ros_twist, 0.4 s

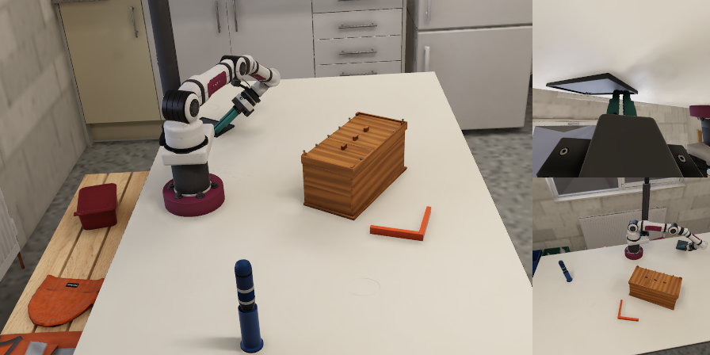R 15 434 17, -75 -33 -57, 40 -91 0, 6. Camera 363 -1603 975, -8 87 -49, 100 5 -8

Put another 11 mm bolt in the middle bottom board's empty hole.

twist: {linear: {x: 0.037, y: -0.024, z: 0.056}, angular: {x: 0.09, y: -0.15, z: -0.16}}
gripper: {position: 0.000}
